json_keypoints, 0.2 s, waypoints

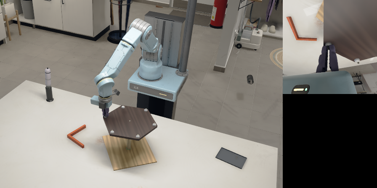R 622 -43 219, 0 5 -100, 3 100 5, 6. Base. Camera 1850 564 1266, -79 -27 -56, -36 93 6
{"arm": {"points": [622.1, -49.5, 339.1, 621.5, -56.4, 218.6, 622.3, -30.6, 219.9]}, "base": [0.0, 0.0, 0.000]}

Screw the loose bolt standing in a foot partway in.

{"arm": {"points": [621.3, -49.4, 337.1, 618.9, -52.8, 216.8, 628.7, -35.1, 217.8]}}
